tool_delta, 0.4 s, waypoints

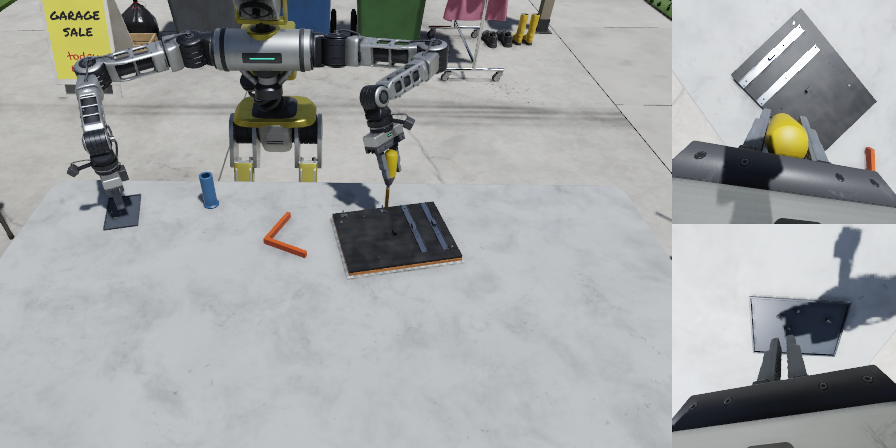R -624 927 1136, 0 100 0, -48 0 87, 9. L 156 810 1136, 26 93 -26, -70 0 -71, 37. Base. Camera 978, 0 66 75, 100 0 0

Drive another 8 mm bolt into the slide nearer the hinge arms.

R500500500500500500501 L501497500500500500490 B500500500
